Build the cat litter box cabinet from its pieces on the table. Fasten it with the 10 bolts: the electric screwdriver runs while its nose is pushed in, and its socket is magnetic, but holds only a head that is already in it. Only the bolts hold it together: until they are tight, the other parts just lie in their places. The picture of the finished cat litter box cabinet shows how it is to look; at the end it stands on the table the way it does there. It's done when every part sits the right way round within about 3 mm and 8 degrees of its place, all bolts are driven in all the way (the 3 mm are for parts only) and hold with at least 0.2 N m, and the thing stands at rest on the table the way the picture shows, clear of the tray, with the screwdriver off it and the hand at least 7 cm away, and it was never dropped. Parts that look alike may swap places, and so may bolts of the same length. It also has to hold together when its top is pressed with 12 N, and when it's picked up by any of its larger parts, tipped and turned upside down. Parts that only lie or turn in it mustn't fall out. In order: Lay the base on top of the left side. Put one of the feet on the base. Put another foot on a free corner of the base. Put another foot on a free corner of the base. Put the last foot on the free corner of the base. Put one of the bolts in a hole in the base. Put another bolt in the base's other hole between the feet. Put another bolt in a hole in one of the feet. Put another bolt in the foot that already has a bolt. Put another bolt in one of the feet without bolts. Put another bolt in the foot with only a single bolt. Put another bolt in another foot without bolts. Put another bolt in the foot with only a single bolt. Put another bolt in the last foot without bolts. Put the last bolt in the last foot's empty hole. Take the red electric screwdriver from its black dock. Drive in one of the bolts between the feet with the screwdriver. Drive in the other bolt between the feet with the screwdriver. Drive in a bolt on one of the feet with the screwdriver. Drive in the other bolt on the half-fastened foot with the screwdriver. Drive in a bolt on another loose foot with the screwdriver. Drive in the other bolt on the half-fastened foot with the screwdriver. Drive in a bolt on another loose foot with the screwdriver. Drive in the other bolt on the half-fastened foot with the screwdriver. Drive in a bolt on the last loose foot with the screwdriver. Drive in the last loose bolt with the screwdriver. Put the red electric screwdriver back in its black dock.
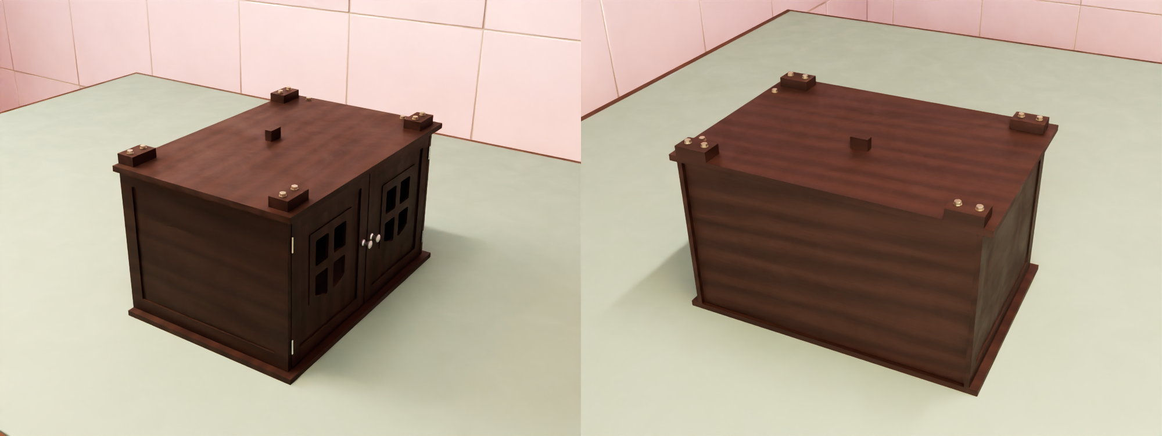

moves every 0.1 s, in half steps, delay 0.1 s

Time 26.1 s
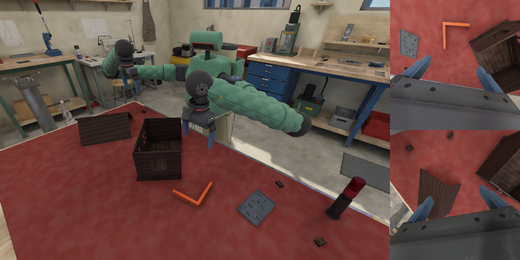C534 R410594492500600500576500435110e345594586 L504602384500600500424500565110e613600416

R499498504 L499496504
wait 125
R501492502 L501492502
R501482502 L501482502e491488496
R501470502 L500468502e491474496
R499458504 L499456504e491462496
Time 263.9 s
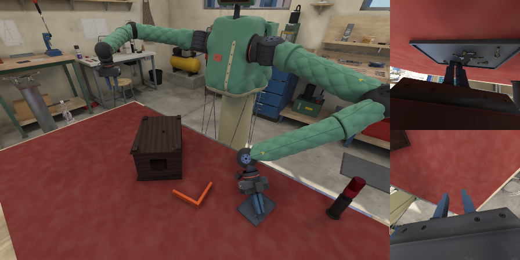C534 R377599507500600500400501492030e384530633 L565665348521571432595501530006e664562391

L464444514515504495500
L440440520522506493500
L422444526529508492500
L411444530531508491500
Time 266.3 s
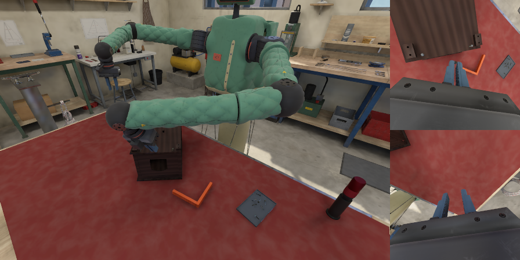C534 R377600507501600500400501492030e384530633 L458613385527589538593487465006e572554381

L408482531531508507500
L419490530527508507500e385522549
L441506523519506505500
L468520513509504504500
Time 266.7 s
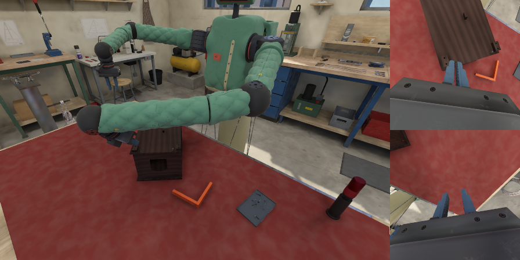C534 R377599507501600500400501492030e384530633 L439610391527580554590498457006e551559388

L488524505
hold
hold
hold
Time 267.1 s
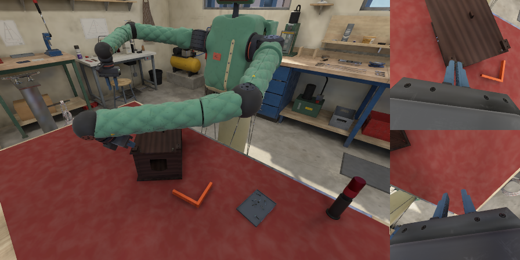C534 R377599507501600500400501492030e384529633 L435614392526579555590501456006e545561391

hold
hold
hold
hold
L504498501
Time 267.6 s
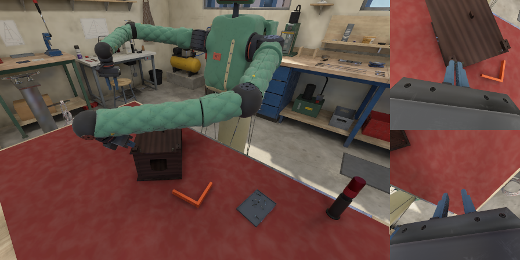C534 R377600508501600500400501492030e384530633 L435614392526579555590501456006e545561391

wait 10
L504500501
L504506501
L506510501502500500500
L504508501
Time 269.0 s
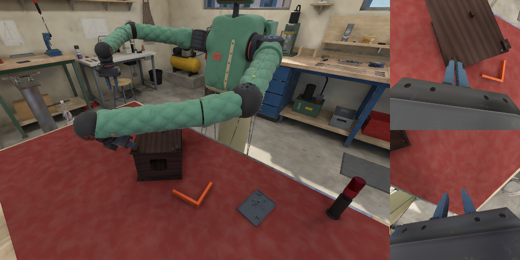C534 R377599508501600500400501492030e384530633 L435615392526579555590501456006e545562391

L504506499
L502504500
L504502501
L504500501
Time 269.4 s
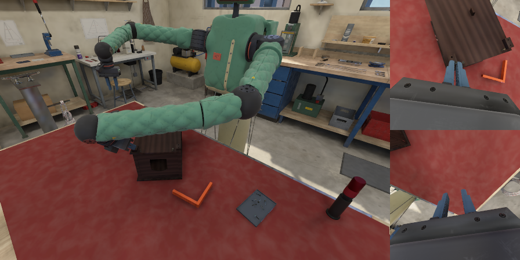C534 R377599508501600500400501492030e384530633 L436617392526578556590501456006e545563392

L504500501
hold
hold
L502498500
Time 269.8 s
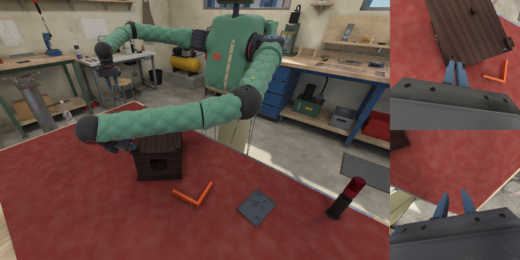C534 R377599508501600500400501492030e384530633 L436618392526579556590501456006e545564392

hold
L504500499
hold
L506500501
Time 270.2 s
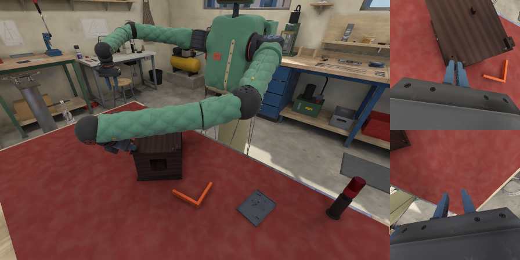C534 R377599508501600500400501492030e384530633 L436618392526579556590501456006e545564392

hold
hold
L502498500
hold
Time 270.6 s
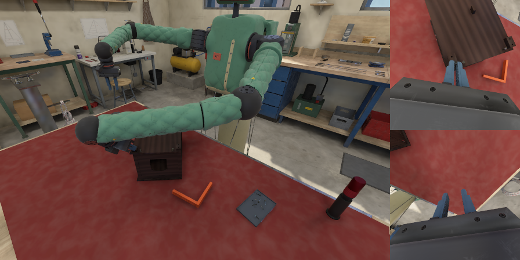C534 R377599508501600500400501492030e384529633 L436618392526579556590501456006e546564392

hold
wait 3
L504500501
L504500501500500500515
L504500501500500500505
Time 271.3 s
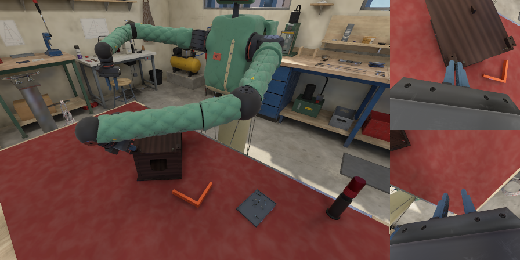C534 R377599508501600500400501492030e384529633 L436619392526579556590501456006e545564392

hold
hold
hold
hold
hold
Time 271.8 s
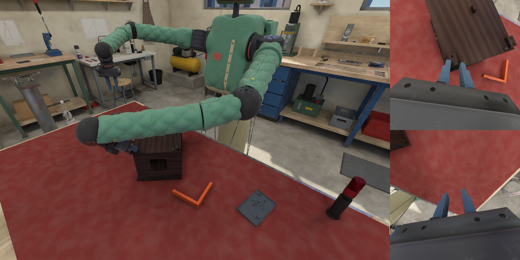C534 R377599508501600500400501492030e384530633 L436619392526578556590501456021e545564392

hold
hold
hold
L502488500
L502470500
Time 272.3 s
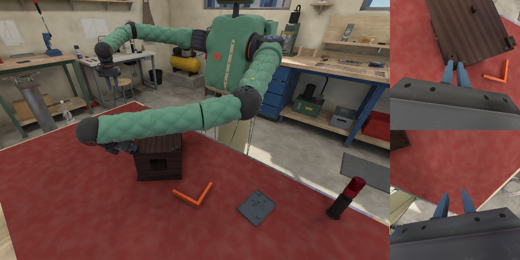C534 R377599508501600500400501492030e384530633 L436619392526578556590501456011e545564392

L516460500496500501500
L544460496489498502500e531478481
L573472489481496504500
L596484484476496505500
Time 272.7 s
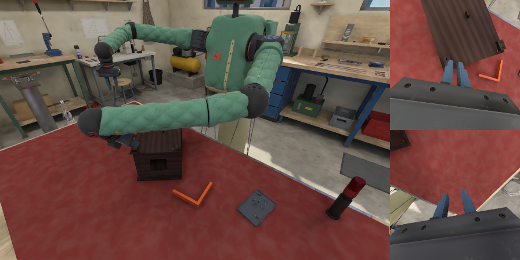C534 R377600507501600500400501492030e384530633 L441612391525582552590499457011e550561389

L609492483472496506503e605482466
L611496483472496506500
L609494485472496506500
L612500486472496506495e608484481
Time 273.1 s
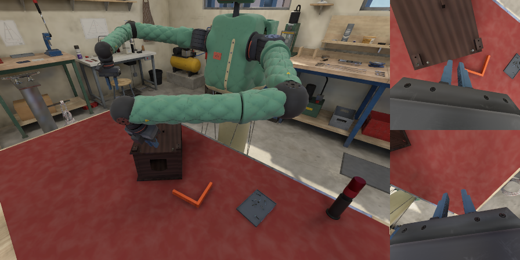C534 R377599508501600500400501492030e384529633 L463611388520591535592495460014e575556380

L609496485472496506500
L611496483472496506500
L609496485472496506504
L613502484471496508500e608486503
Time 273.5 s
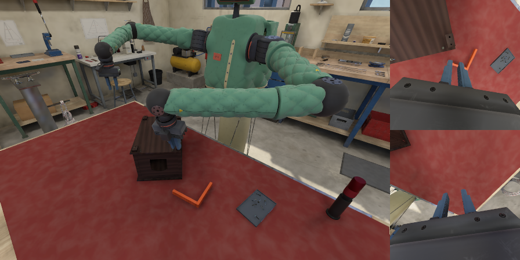C534 R377599508501600500400501492030e384530633 L485611384515598516593491464014e601552377

L609508485473496508500
L608514487473496508500
L606528486471496508500
L606538488471496508500
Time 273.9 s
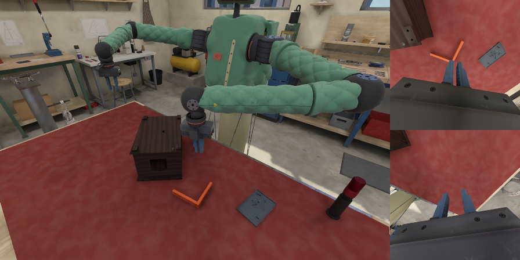C534 R377599508501600500400501492030e384530633 L507614381509600496595491469008e626549378

L599546489471494508500e592508526
L594550487471494508500
L594552487471496508500
L593554489473496510500
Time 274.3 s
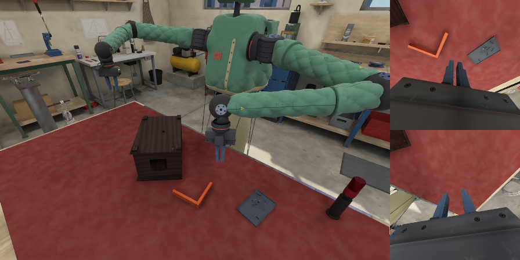C534 R377599507501600500400501492030e384529633 L528624377503597475596490475008e649551384

L593552491473496510500
L593554491473496510500
L591554491473496510500
L591554489473496510500
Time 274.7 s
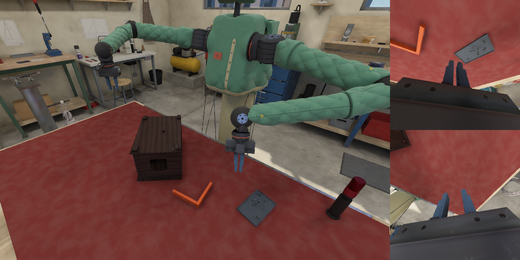C534 R377599507500600500400501492030e384529633 L546636375497590457598493479008e668553393

L593554491471498509500
L593554491471498511500
L588552492472496512500
L580552491475496510500
